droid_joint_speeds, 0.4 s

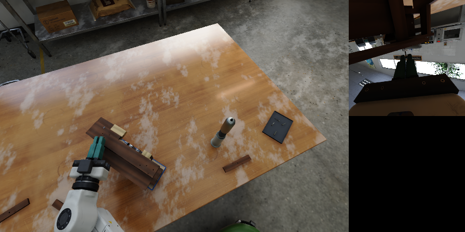R joints -102 36 88 59 -138 -58 113, 770 327 194, 90 -42 -10, 42 91 -1, 6. Torso joints 575. Base. Head -24 62. Camera 501 169 717, 43 -19 -88, -41 -91 0

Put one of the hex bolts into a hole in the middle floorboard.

[0.01, -0.01, -0.01, -0.01, 0.00, 0.00, 0.01, 1.00, 0.000, 0.000, 0.000, 0.000, 0.00, 0.00]
